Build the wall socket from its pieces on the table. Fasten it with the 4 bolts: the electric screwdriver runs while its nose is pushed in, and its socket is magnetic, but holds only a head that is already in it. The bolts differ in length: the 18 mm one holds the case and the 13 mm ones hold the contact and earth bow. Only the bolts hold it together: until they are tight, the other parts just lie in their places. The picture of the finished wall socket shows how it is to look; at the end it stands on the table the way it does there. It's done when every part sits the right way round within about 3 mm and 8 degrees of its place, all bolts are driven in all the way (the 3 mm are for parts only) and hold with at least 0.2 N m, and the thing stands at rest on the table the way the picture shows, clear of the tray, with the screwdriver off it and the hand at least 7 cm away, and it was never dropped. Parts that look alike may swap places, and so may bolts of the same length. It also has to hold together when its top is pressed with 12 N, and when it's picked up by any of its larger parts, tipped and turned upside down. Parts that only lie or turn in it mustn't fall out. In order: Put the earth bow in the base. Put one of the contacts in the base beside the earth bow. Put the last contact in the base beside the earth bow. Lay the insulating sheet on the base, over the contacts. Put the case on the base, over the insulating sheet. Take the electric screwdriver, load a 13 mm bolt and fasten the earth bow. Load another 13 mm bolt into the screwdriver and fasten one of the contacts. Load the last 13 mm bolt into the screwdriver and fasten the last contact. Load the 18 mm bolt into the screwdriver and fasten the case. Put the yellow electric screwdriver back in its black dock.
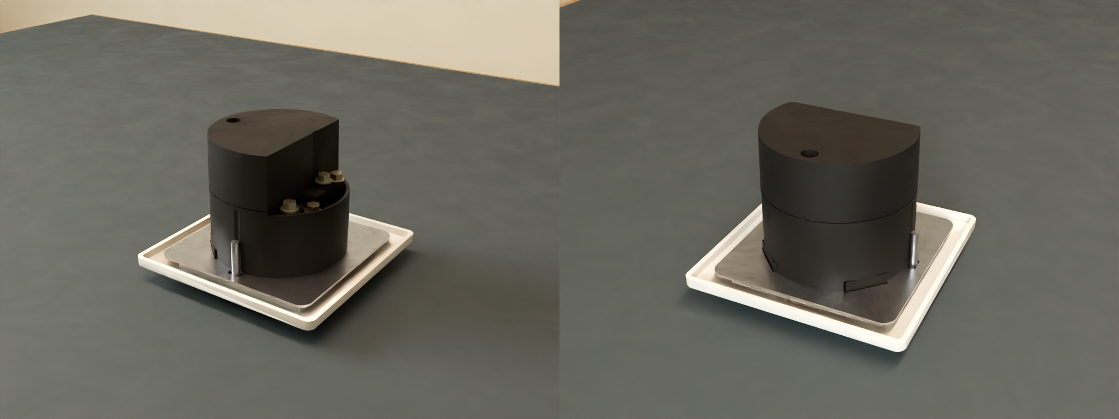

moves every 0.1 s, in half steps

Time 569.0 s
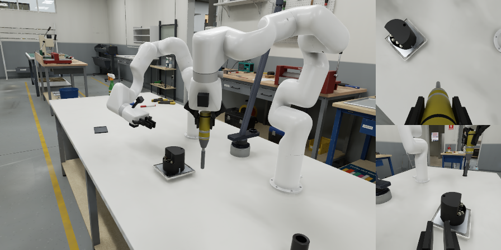C518 R462593539580521443442499418014e477505611 L520563450505596526598500482037e612494481

L563498415498490499500
L563496416500490500500
L565494415500490500500
L565494415500490500500
L566496413498490499500
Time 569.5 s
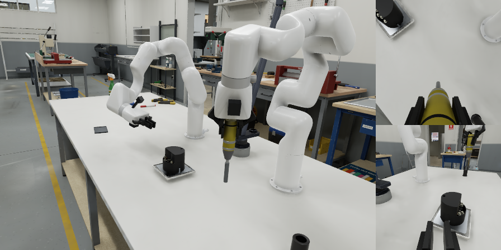C518 R462593539580521443442499418014e477505611 L537563427502596526600500492037e615494481

L565498415501490498500
L561496416501490498500
L560492410500490500500
L559492413500490500500
L561498416500490500500
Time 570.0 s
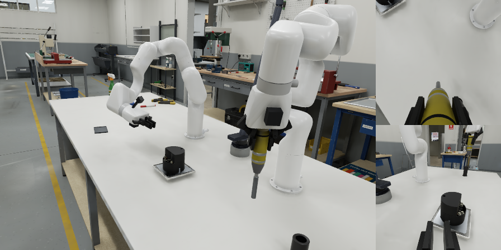C518 R462593539580521443442499418014e477505611 L553562404500596527600500501037e610493477

L561498416500490500500
L561496416500490500500
L561500422500490500500
L561510429498492499500
L546522445499494498500
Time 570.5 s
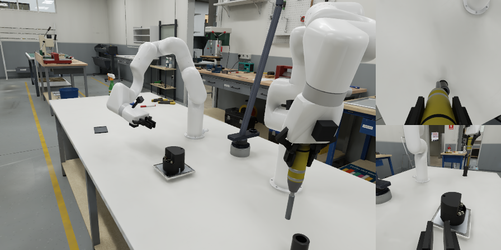C518 R462593539580521443442499418014e477505611 L570563383497596527600500510037e602494467

L529532461501496498500
L515544479500498500500
L509554492
L502562499
L498566499
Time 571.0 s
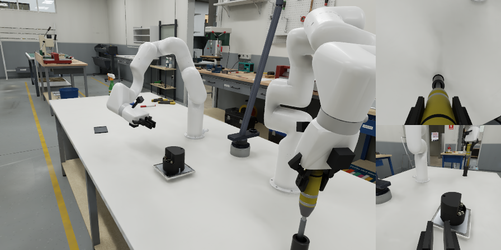C518 R462593539580521443442499418014e477505611 L574575377497596527599500512037e599495463

L499560498
L499554498
L500544500
L499526502
L500512500
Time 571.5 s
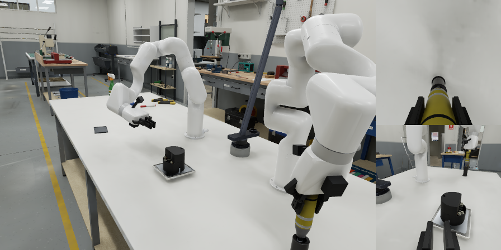C518 R462593539580521443442499418014e477505611 L574589377497596527599500512037e596496460

hold
hold
L500496500
hold
hold
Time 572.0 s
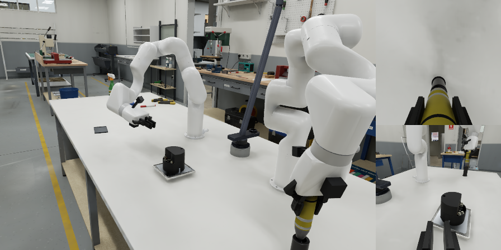C518 R462593539580521443442499418014e477505611 L574589377497596527599500512037e596496460

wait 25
L501500498
L501506498
L501512498
L502514501
L502510501
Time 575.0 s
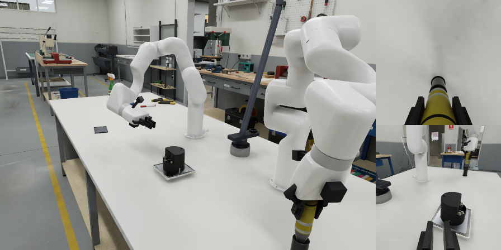C518 R462593539580521443442499418014e477505611 L574592377497596526599500512037e596496459

L500506500500500500500
hold
L499502502500500500521
hold
hold
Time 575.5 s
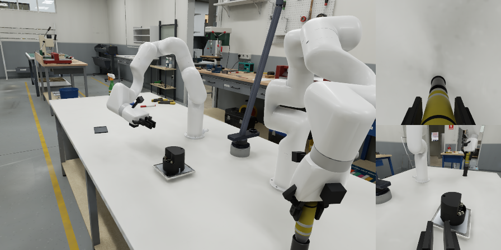C518 R462593539580521443442499418014e477505611 L574593377497597526599500512048e596496459

hold
hold
hold
L501496498
L501488496
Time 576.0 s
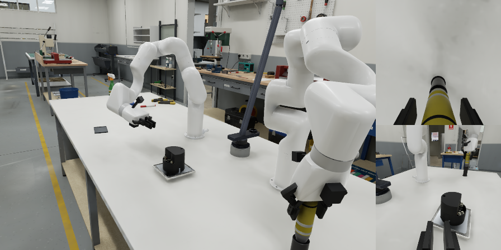C518 R462593539580521443442499418014e477505611 L574592377497597526599500512058e596496459

L502472492
L502456486
L503442482
L503436484
L502440488
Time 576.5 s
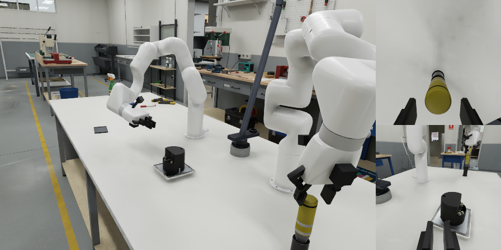C518 R462593539580521443442499418014e477505611 L575578373497597525599500512058e596496460

L498458491
L498480493
L497492497
hold
hold
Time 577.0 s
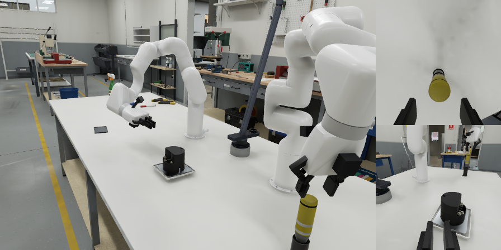C518 R462593539580521443442499418014e477505611 L574574372497597526599500512058e596497459

L500500500
hold
hold
hold
hold
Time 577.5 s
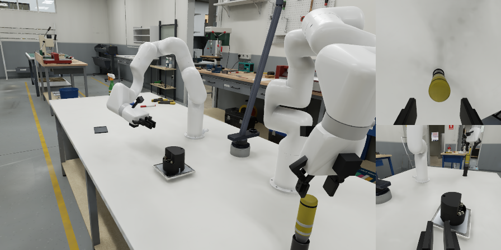C518 R462593539580521443442499418014e477505611 L574574372497597526599500512058e596497459

done
